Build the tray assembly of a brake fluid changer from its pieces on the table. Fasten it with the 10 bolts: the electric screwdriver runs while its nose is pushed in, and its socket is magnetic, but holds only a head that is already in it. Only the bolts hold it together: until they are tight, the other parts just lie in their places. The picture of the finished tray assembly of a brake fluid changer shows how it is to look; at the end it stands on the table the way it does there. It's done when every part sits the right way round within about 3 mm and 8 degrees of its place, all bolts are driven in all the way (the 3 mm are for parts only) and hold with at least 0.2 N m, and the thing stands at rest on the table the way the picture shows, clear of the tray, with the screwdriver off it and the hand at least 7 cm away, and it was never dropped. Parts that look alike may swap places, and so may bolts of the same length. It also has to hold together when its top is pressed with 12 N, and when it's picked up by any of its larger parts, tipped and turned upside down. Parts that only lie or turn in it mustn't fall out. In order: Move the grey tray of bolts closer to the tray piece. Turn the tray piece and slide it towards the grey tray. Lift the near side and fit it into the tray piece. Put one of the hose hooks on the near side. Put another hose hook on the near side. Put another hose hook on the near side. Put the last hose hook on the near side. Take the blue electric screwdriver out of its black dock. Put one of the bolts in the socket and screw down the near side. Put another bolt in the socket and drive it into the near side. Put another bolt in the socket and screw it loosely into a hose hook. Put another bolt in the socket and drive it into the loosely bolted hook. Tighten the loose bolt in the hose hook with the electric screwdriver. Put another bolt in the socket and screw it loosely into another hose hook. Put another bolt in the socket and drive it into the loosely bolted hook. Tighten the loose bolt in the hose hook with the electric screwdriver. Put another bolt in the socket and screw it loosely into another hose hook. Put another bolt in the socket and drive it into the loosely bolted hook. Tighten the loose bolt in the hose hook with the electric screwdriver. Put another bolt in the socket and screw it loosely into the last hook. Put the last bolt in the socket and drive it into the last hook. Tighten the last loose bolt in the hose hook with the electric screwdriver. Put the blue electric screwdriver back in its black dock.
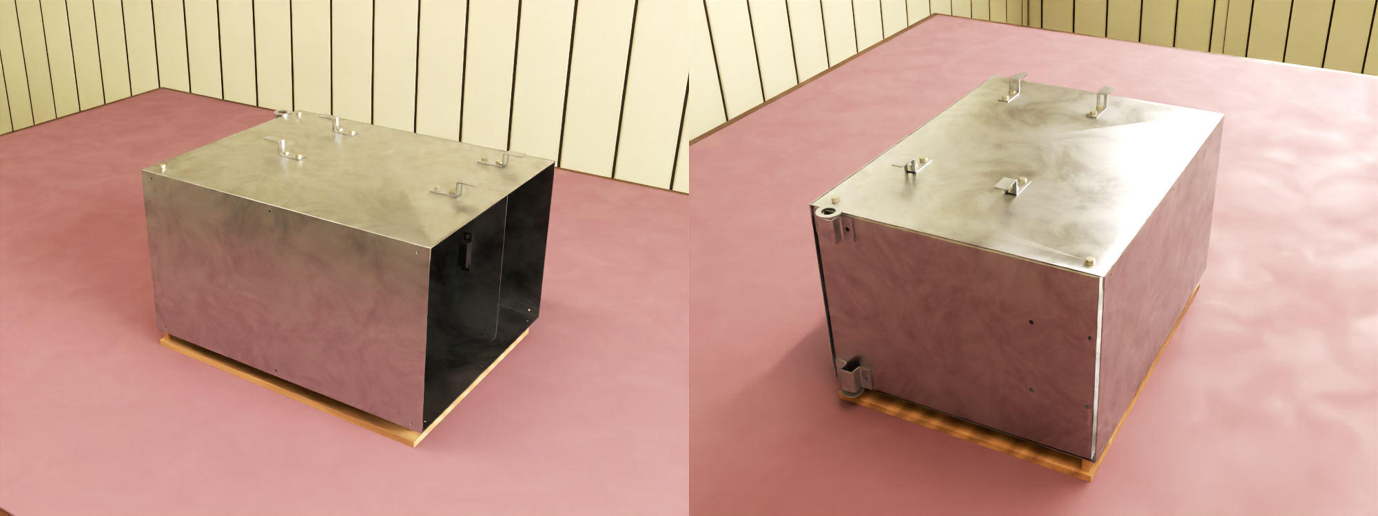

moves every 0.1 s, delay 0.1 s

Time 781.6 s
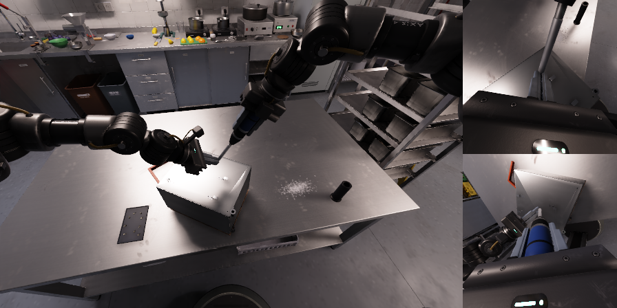C548 R506586352451587500587549500037e595523319 L486621352564568536532519407001e383556315

hold
hold
hold
hold
hold
R499501499
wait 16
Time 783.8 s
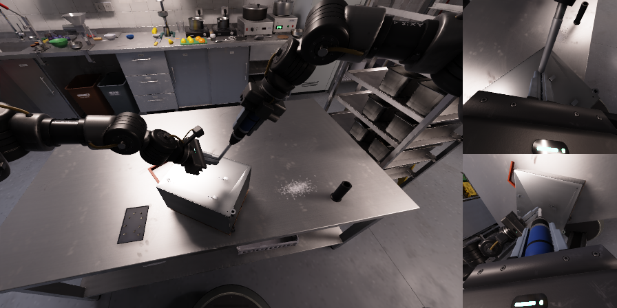C548 R506586352451587500587549500037e595523319 L486621352564568536532519407001e383556315

hold
hold
hold
hold
hold
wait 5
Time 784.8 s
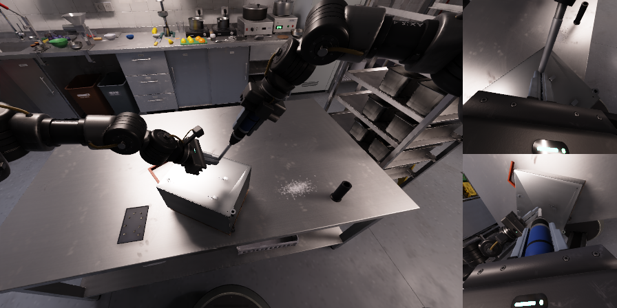C548 R506586352451587500587549500037e595523319 L486621352564568536532519407001e383556315

hold
hold
hold
hold
hold
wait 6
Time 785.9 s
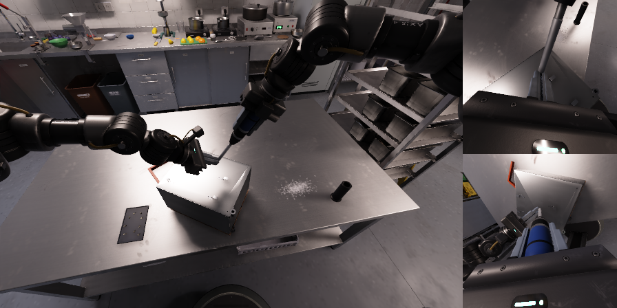C548 R506586352451587500587549500037e595523319 L486621352564568536532519407002e383556315

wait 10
L502496499500500499514
L502497500500500499510
R499500499
R500500498
R501497499499499501500 L501499499
R502496499
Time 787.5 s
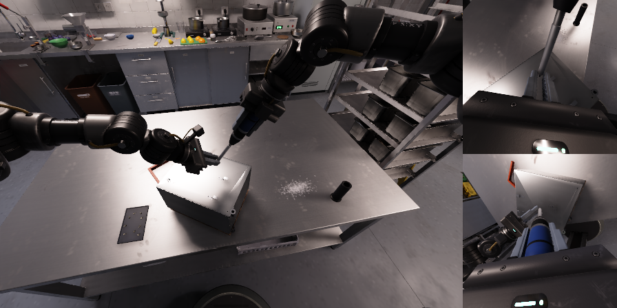C548 R506586352451587500587549500037e595523319 L487620352564568536533518407012e383556315

R502495499
R501495499
R501496499
hold
hold
